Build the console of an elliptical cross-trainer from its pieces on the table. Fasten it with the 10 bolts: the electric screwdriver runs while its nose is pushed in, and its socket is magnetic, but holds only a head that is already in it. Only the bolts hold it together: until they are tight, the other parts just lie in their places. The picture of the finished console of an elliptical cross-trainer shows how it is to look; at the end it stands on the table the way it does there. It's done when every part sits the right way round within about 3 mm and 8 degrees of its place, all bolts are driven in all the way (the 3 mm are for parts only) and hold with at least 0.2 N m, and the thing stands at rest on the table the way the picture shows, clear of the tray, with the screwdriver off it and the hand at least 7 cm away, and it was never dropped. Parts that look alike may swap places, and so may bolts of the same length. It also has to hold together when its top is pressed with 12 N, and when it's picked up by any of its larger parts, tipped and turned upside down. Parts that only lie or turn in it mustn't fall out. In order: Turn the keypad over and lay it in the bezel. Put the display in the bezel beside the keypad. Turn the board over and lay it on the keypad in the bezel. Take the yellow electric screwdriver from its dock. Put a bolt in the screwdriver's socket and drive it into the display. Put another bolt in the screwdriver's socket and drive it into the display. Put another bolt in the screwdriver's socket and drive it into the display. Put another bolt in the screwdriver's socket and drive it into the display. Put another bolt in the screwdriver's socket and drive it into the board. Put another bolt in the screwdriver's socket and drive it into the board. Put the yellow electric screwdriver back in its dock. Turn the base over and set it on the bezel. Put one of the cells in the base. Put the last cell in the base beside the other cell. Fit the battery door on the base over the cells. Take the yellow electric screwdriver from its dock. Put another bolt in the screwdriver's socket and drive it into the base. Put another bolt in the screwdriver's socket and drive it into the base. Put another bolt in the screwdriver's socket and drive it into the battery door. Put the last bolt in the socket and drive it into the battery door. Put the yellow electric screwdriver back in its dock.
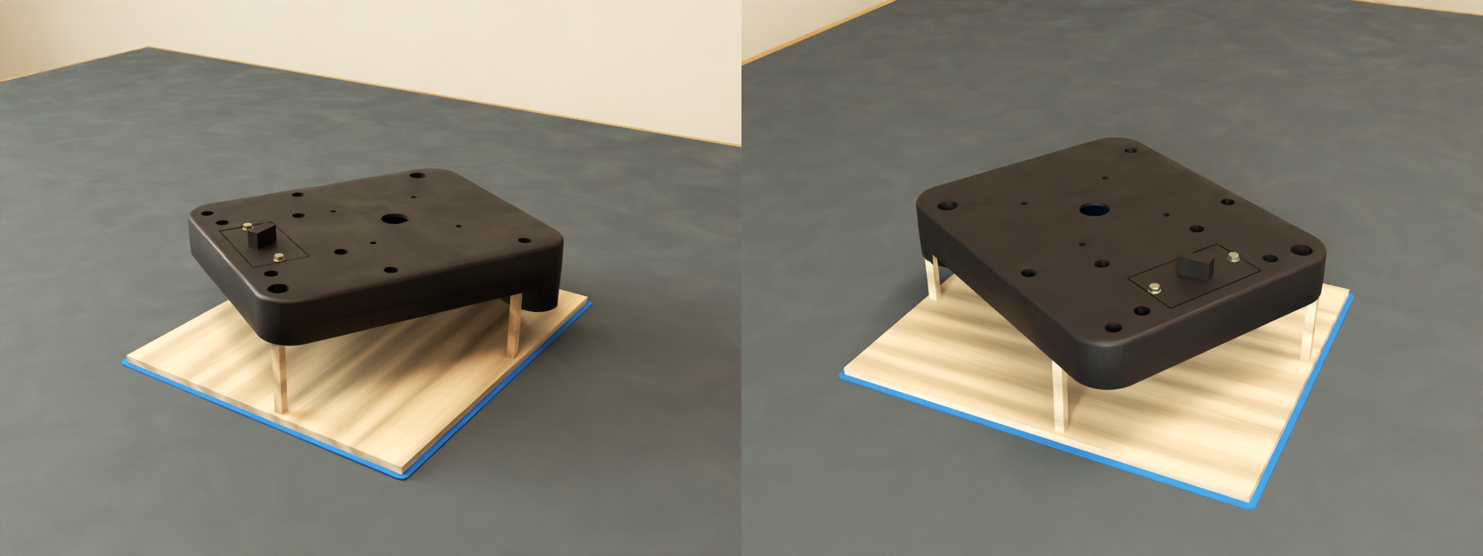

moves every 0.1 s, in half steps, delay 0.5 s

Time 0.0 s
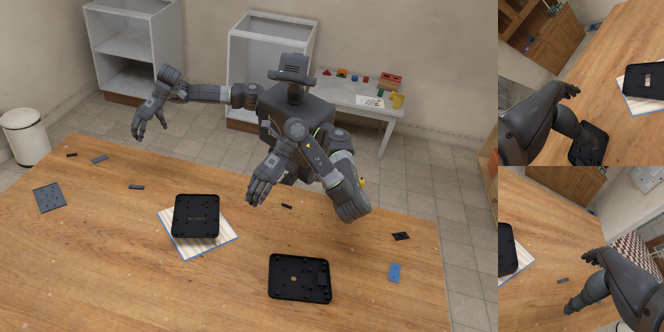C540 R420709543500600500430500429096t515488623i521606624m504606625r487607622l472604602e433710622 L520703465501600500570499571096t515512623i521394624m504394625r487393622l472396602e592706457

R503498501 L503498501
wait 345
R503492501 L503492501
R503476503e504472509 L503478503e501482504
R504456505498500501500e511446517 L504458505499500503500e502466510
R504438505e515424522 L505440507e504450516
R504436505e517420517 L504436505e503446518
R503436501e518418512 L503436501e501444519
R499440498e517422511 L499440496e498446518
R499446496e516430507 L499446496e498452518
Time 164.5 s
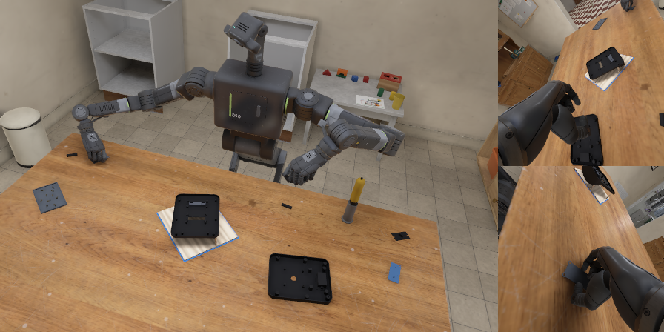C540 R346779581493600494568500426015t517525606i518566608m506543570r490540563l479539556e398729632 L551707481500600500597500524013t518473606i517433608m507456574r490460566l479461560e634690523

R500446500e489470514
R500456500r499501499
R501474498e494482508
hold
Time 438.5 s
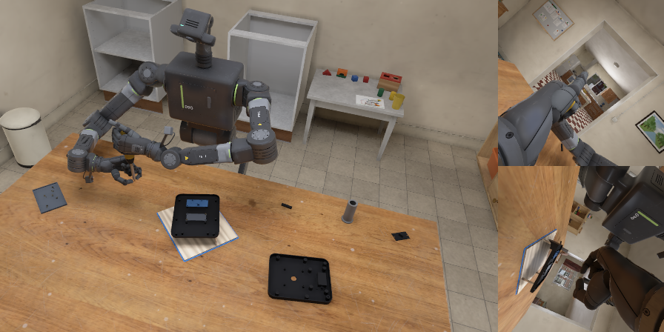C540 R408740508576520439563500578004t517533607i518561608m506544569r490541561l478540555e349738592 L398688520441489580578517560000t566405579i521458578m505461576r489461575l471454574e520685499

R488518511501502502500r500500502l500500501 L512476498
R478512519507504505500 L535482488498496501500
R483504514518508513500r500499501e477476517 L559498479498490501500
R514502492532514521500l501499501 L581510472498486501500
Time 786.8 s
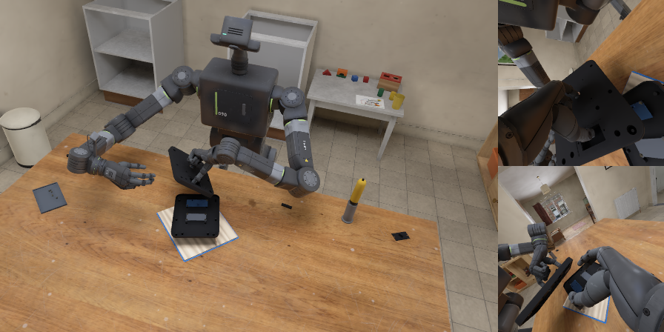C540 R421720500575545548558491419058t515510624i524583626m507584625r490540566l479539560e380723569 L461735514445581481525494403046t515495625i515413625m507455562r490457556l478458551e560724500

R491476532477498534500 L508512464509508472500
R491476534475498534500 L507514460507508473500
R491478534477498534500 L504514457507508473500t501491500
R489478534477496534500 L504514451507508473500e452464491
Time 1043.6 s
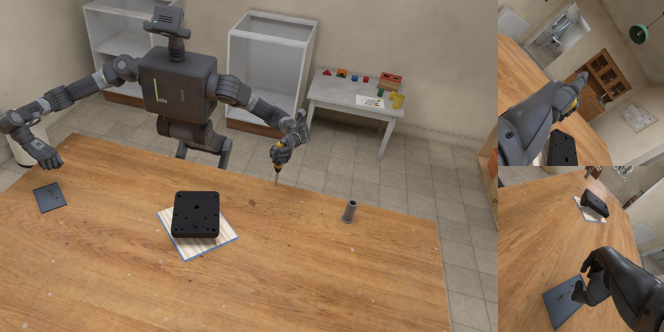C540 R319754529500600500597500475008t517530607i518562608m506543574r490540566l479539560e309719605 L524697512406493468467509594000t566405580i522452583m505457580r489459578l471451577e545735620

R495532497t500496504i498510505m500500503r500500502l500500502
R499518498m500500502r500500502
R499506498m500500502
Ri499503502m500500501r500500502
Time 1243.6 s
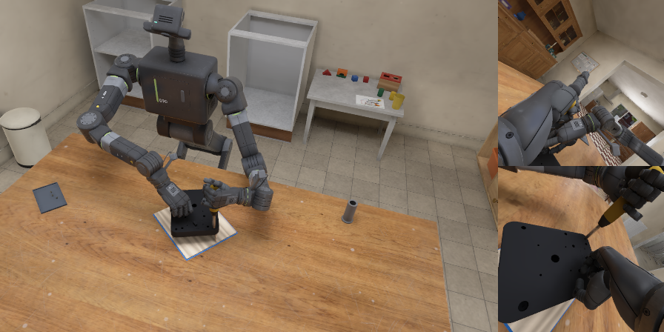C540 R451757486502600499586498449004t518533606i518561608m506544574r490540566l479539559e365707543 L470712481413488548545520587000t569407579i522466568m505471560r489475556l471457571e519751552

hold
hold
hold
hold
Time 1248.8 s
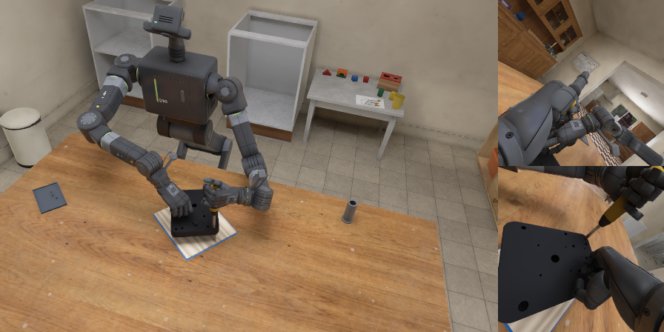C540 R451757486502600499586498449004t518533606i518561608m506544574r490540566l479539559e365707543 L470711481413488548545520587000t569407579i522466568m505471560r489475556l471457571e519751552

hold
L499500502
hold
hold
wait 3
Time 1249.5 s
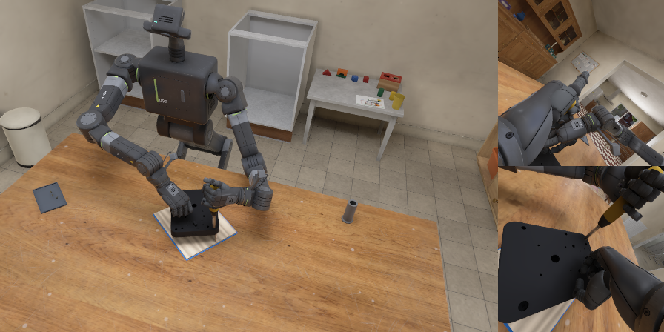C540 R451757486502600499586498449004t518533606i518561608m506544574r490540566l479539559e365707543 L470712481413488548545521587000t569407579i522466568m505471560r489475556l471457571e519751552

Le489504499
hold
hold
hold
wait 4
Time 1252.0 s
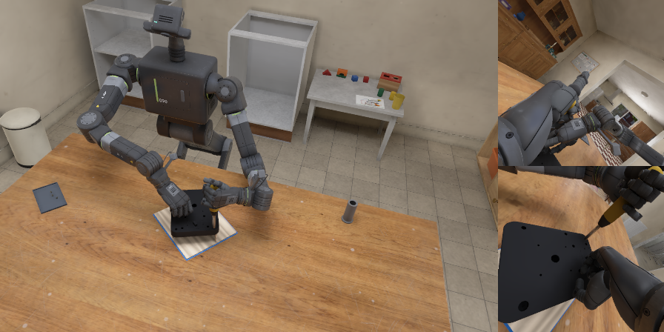C540 R451757486502600499586498449004t518533606i518561608m506544574r490540566l479539559e365707543 L470712481413488548545520587000t569407579i522466568m505471560r489475556l471457571e518752552

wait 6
L498498501500496500500
L498496499500492500500
L495496497500484500500
L494496495499478498500
L494496493499472498500
L496496493500470500500
L496496493500470500500
L496496493499472498500
L496496495499480498500
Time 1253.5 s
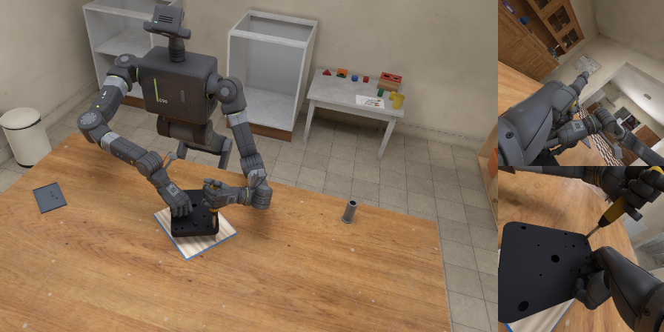C540 R451757486502600499586498449004t518533606i518561608m506544574r490540566l479539559e365707543 L470712480410488541539520590000t569407579i522466568m505471560r489475556l471457571e517753555

L498496499499486498500
L498496501
hold
hold
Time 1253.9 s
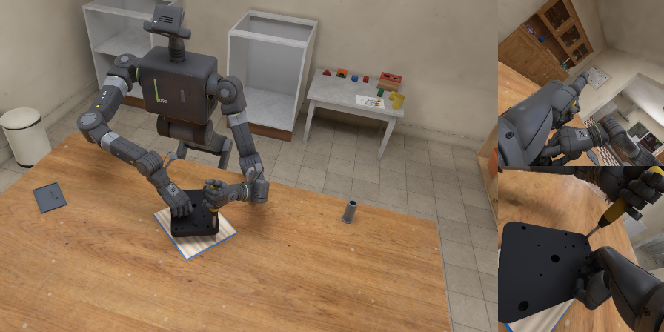C540 R451757486502600499586498449004t518533606i518561608m506544574r490540566l479539559e365707543 L469712477403488523521520596000t569407579i522466568m505471560r489475556l471457571e516757561

hold
hold
hold
hold
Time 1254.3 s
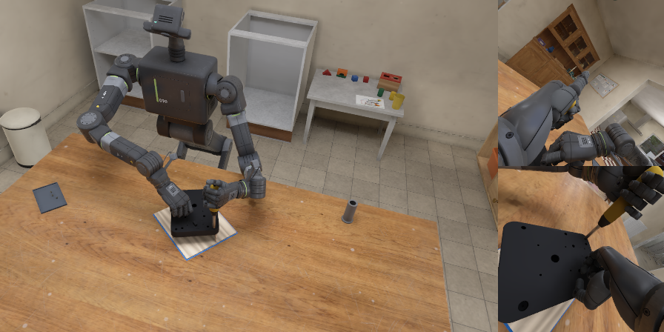C540 R451757486502600499586498449004t518533606i518561608m506544574r490540566l479539559e365707543 L468712476402488515513520597000t569407579i522466568m505471560r489475556l471457571e515758563

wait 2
L499498502499498498500
L498498501499494498500
L498498499499490498500
L497500497499482498500
L498498494499476498500
L498498492499472498500
L499498490500470500500
L500498492500470500500
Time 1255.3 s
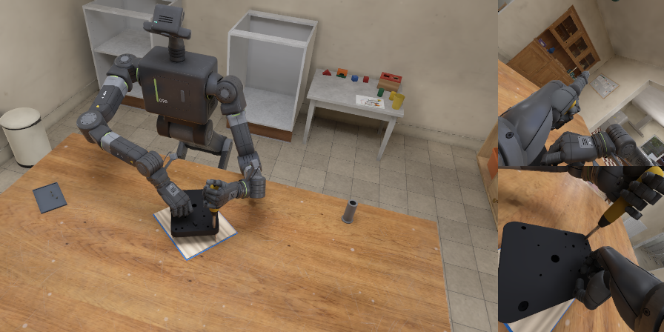C540 R451757486502600499586498449004t518533606i518561608m506544574r490540566l479539559e365707543 L468712476402488513510520597000t569407579i522466568m505471560r489475556l471457571e514758564

L500496494499474498500
L499496496499482498500
L499496498500488500500
hold
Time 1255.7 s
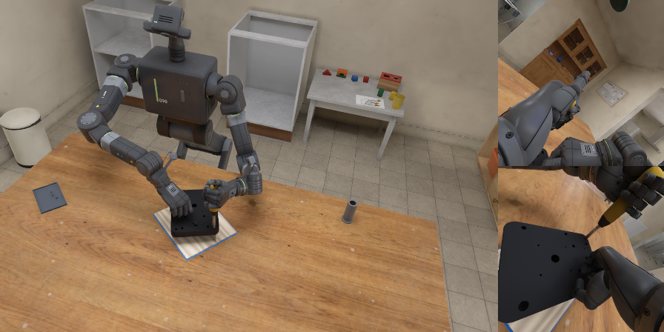C540 R451757486502600499586498449004t518533606i518561608m506544574r490540566l479539559e365707543 L468712473401489497495520598000t569407579i522466568m506471560r489475556l471457571e512760568

hold
L499498502
hold
L499498502499500498500
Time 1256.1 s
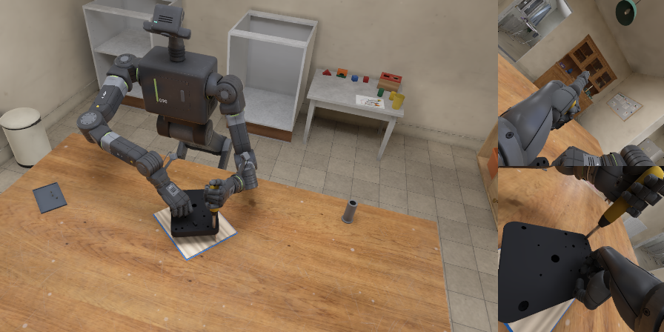C540 R451757486502600499586498449004t518533606i518561608m506544574r490540566l479539559e365707543 L468712471402488482480520596000t569407579i522466568m506471560r489475556l471457571e510762572

hold
Le509498502
hold
hold
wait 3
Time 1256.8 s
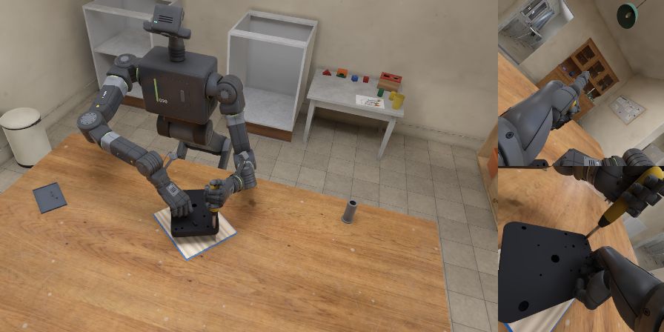C540 R451757486502600499586498449004t518533606i518561608m506544574r490540566l479539559e365707543 L468712471403488480478520595000t569407579i522466568m506471560r489475556l471457571e510762572

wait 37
L499496502
hold
hold
hold
hold
hold
hold
hold
hold
hold
hold
hold
hold
hold
L499494502
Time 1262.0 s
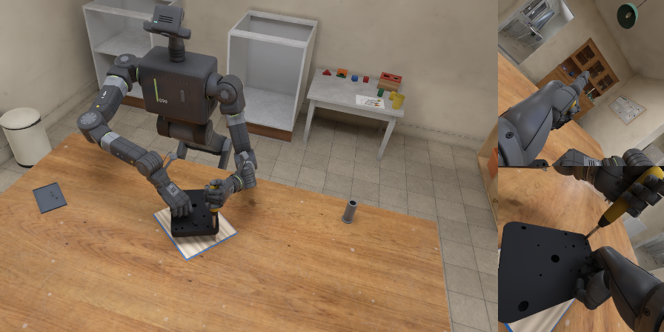C540 R451757486502600499586498449004t518533606i518561608m506544574r490540566l479539559e365707543 L468712471403488480478520596000t569407579i522466568m506471560r489475555l471457571e511762572

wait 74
L499496504499502498500
L497498505499504498500
L497500505499508498500
L498500507501512496500
L498502509501516498500
L498500509499520498500
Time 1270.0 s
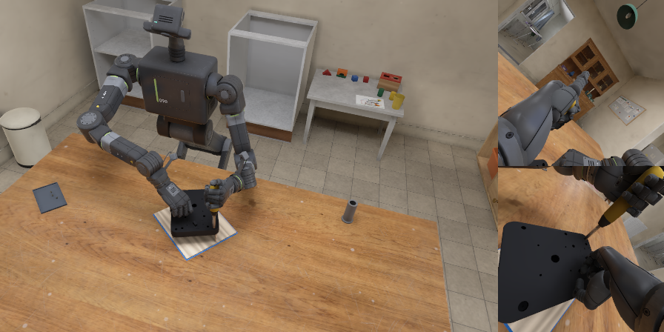C540 R451757486502600499586498449004t518533606i518561608m506544574r490540566l479539559e365707543 L468712471403488480478520595000t569407579i522466568m506470560r489475555l471457571e511762572

L499498511499524498500
L499498511500528500500
L500498513500530500500
L500498515499532498500
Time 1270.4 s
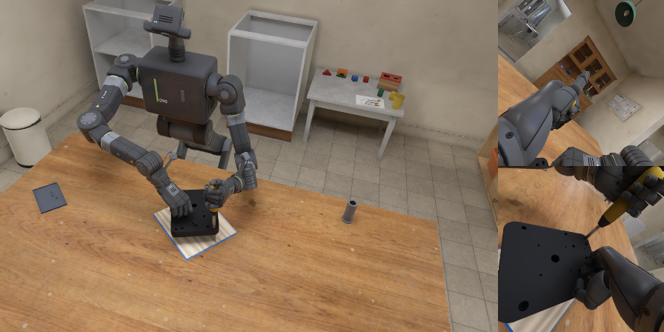C540 R451757486502600499586498449004t518533606i518561608m506544574r490540566l479539559e365707543 L468712472402489486484520597000t569407579i522466568m506470560r489475556l471457571e512761570

L501496516499536498500
L503496516500538500500
L504494515500538500500
L504496515499538498500
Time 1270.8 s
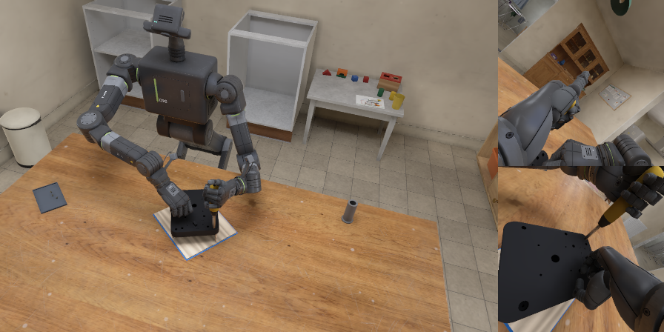C540 R451757486502600499586498449004t518533606i518561608m506544574r490540566l479539559e365707543 L468712474401488503500520598000t569407579i522466568m506470560r489475555l471457571e515759566

L504494515499538498500
L504494515499538498500
L506494515500538500500
L506496515499536498500
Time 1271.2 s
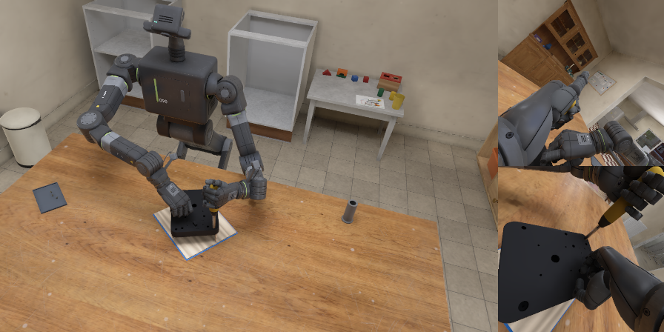C540 R451757486502600499586498449004t518533606i518561608m506544574r490540566l479539559e365707543 L469712478404488526523520595000t569407579i522466568m506470560r489475555l471457571e518755559

L506496513499534498500
L506496513498530499500
L505496511499528498500
L505498509499524498500
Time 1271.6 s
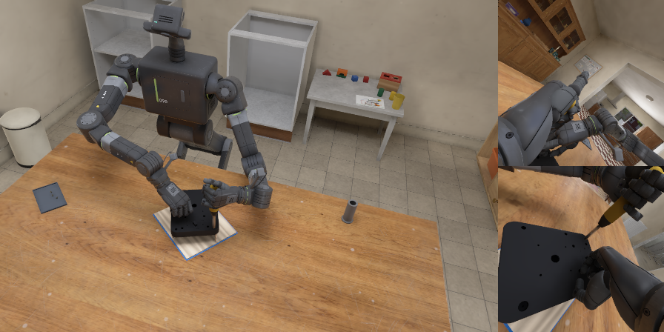C540 R451757486502600499586498449004t518533606i518561608m506544574r490540566l479539559e365707543 L470712481414488549546520587000t568407579i522466568m506470560r489475555l471457571e519750551

L502498508499520498500
L502498508499516498500
L502496506499512498500
hold
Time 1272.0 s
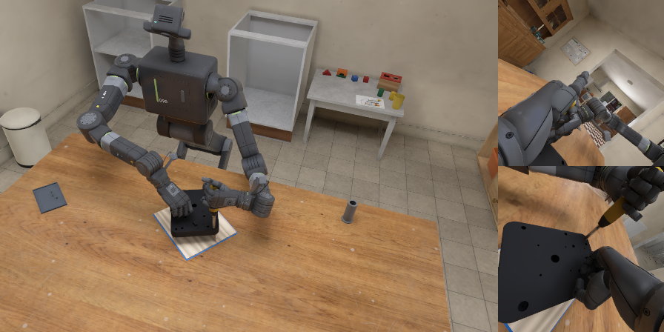C540 R451757486502600499586498449004t518533606i518561608m506544574r490540566l479539559e365707543 L472712483426488566564520574000t568406579i522466568m506470560r489475555l471457571e519746543

L499498502500504500500
L499496502
hold
hold
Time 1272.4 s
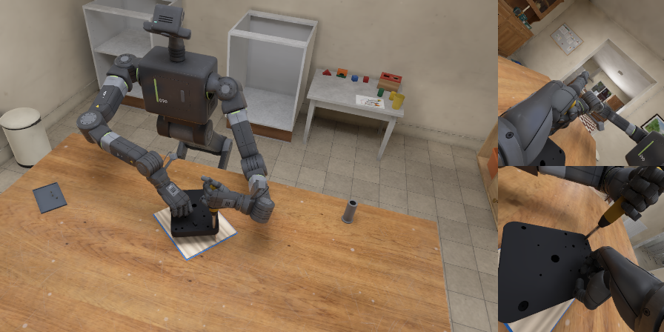C540 R451757486502600499586498449004t518533606i518561608m506544574r490540566l479539559e365707543 L473712485435489575573519566000t568406579i522466568m506470560r489475555l471457571e518743539

hold
hold
hold
Le485506498
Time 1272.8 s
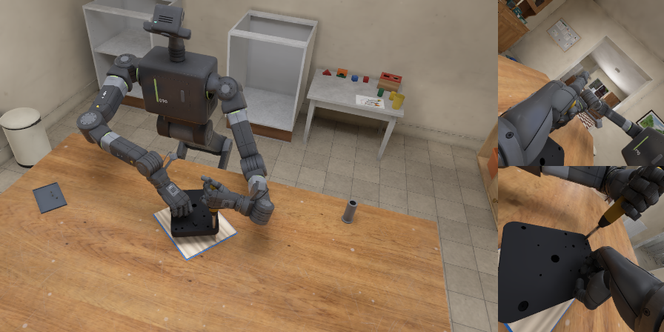C540 R451757486502600499586498449004t518533606i518561608m506544574r490540566l479539559e365707543 L474712485437488577575519564000t568406579i522466568m506470560r489475555l471457571e518742539

hold
hold
hold
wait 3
L499498502498500501500
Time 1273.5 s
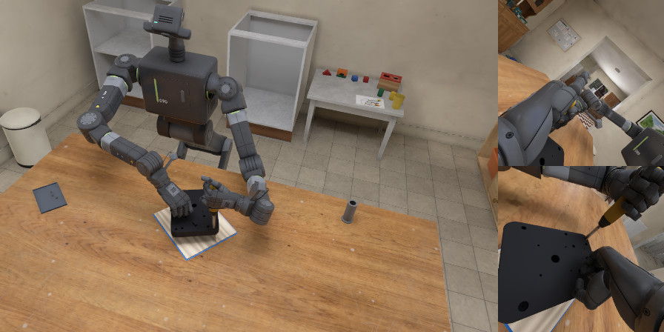C540 R451757486502600499586498449004t518533606i518561608m506544574r490540566l479539559e365707543 L474712485437488577575519564000t568406579i522466568m506470560r489475555l471457571e516743538

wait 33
L497496503
L495496504499500498500
L492496502
L494496500501500498500
L497494497504500499500
L503494495504500501500
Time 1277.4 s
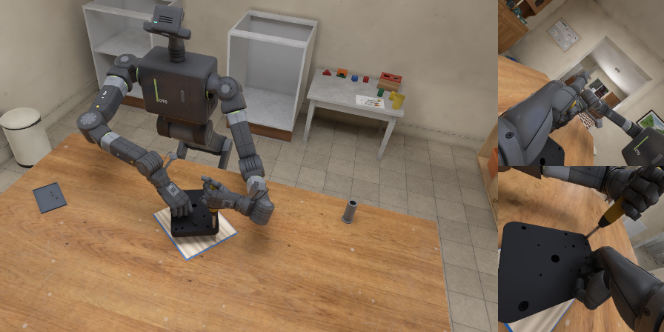C540 R451757486502600499586498449004t518533606i518561608m506544574r490540566l479539559e365707543 L474712485437488577575520564000t568406579i522466568m506470560r489475555l471457571e516743538

L507494496504500505500
L510494499500500506500
L509496504498500507500
L509496508495500506500
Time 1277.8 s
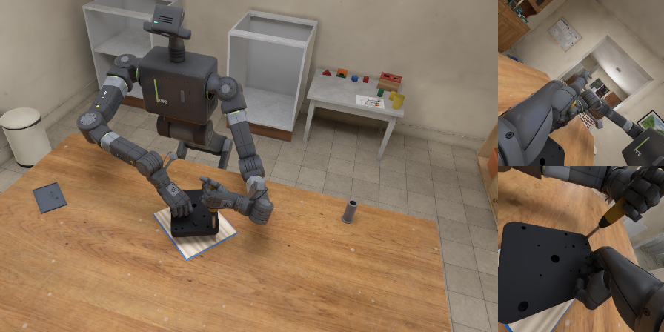C540 R451757486502600499586498449004t518533606i518561608m506544574r490540566l479539559e365707543 L473712484437488577575518564000t568406579i522466568m506470560r489475555l471457571e516743538

L506498513495500504500
L502498514492500502500
L496498516491500498500
L491498513493500496500
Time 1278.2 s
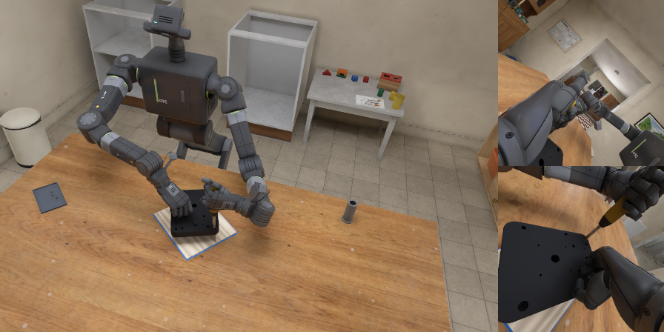C540 R451757486502600499586498449004t518533606i518561608m506544574r490540566l479539559e365707543 L475711483438485577574520564000t568406579i522466568m506470560r489475555l471457571e515743538

L488496510496500495500
L487496506498500494500
L488496501500500494500
L491496496500500494500
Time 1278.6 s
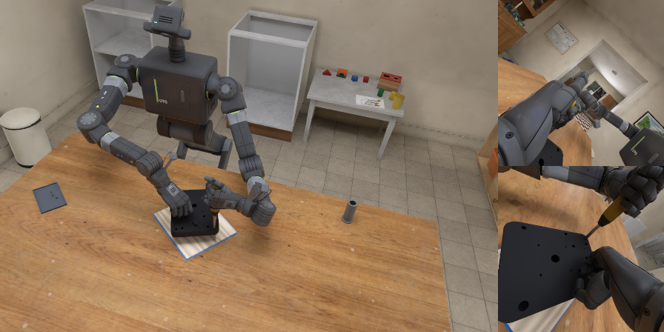C540 R451757486502600499586498449004t518533606i518561608m506544574r490540566l479539559e365707543 L476711485438487577574523564000t568406579i522466568m506470560r489475555l471457571e515744539

L494496493503500497500
L496496495504500499500
L501496496504500501500
L503496497502500501500
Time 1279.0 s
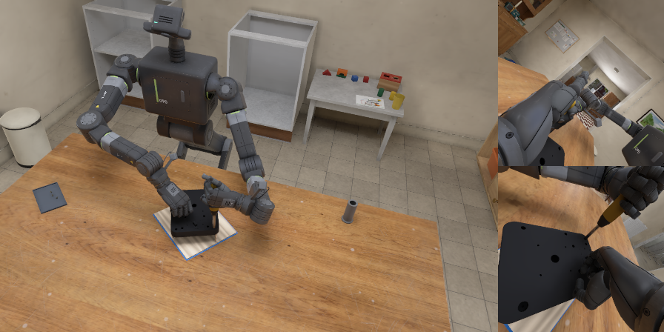C540 R451757486502600499586498449004t518533606i518561608m506544574r490540566l479539559e365707543 L474712486437490577574521563000t568406579i522466568m506470560r489475555l471457571e516744539

L506496498501500504500
L505498503
L506498505499500502500
L504498507497500503500
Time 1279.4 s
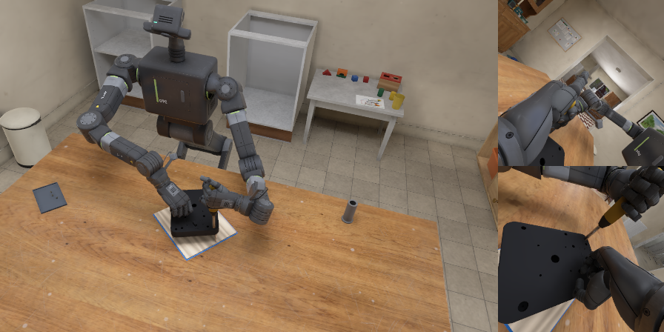C540 R451757486502600499586498449004t518533606i518561608m506544574r490540566l479539559e365707543 L473712484437488577575518564000t568406579i522466568m506470560r489475555l471457571e516743538

L502496508
L498496507496500501500
L496496507498500499500
L495496506497500497500
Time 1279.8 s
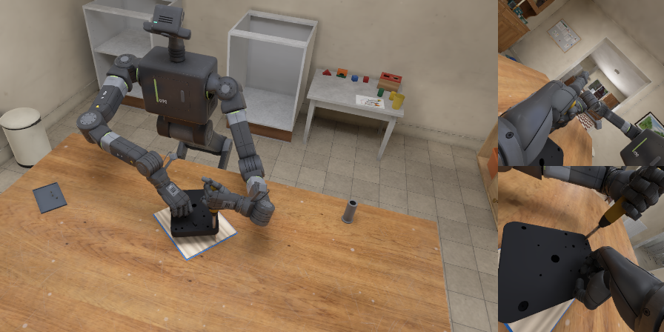C540 R451757486502600499586498449004t518533606i518561608m506544574r490540566l479539559e365707543 L474711484437486577574520564000t568406579i522466568m506470560r489475555l471457571e515743538

L495496506
L495496504
L496496501499500498500
hold
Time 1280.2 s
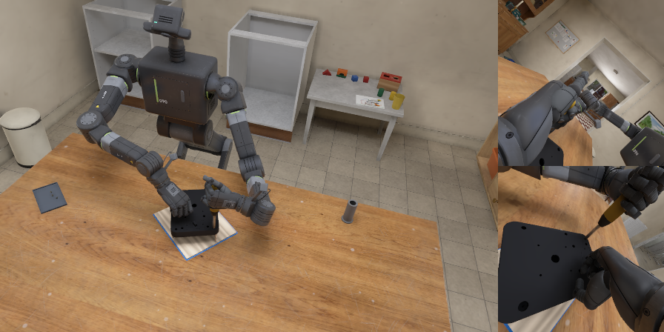C540 R451757486502600499586498449004t518533606i518561608m506544574r490540566l479539559e365707543 L475711485437487577574521564000t568406579i522466568m506470560r489475555l471457571e515743539

hold
L499496502500500500500
hold
hold
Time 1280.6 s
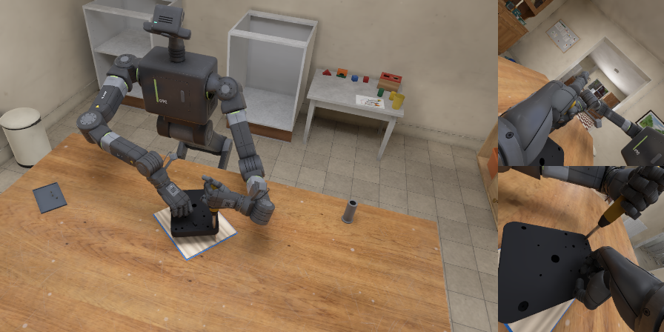C540 R451757486502600499586498449004t518533606i518561608m506544574r490540566l479539559e365707543 L474711485437488577574521564000t568406579i522466568m506470560r489475555l471457571e515743539

hold
hold
hold
hold
hold
Le474506495
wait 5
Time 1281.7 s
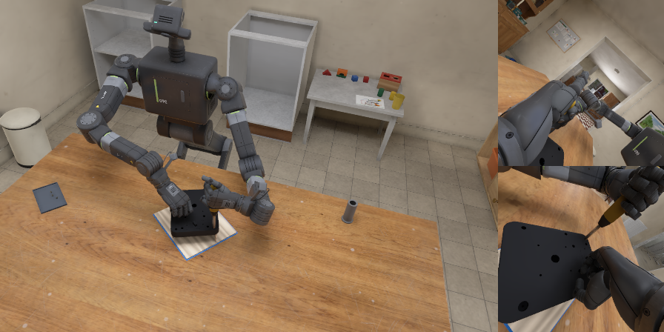C540 R451757486502600499586498449004t518533606i518561608m506544574r490540566l479539559e365707543 L474711485437487577574520564000t568406579i522466568m506470560r489475555l471457571e514744538

hold
hold
hold
hold
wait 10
